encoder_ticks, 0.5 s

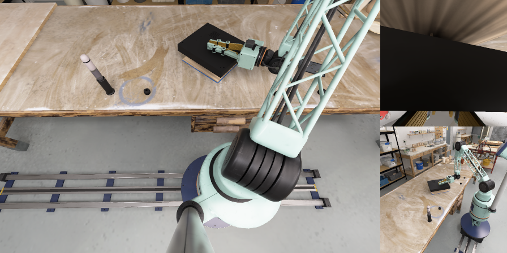R joints 53 52 133 93 84 -5, 631 -240 125, 82 57 -11, -57 82 1, 16. Torso joints 6. Base. Head -26 65. Camera 35 183 653, 38 -18 -91, -44 -90 0
2650,2645,3564,3103,3007,1988,16,6,0,0,2048,1752,2788

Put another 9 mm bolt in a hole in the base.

2719,2548,3548,3037,2931,2133,15,6,0,0,2048,1753,2788
